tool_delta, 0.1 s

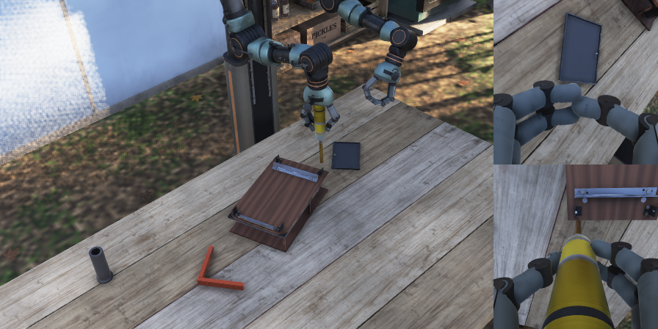R 144 999 1397, 7 100 4, -88 4 47, 23, tips 0 -20 145, 12 22 146, -12 20 146. L 347 1092 1635, -44 83 -34, -90 -43 9, 0, tips 0 5 128, 12 -4 129, -12 -4 130. Base. Camera 2012, -5 63 78, 100 8 0

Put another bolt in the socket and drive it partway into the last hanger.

R509502495498506504485t500526487i500479492m500480492 L500500500t500498499i500500500m500501499 B500500500
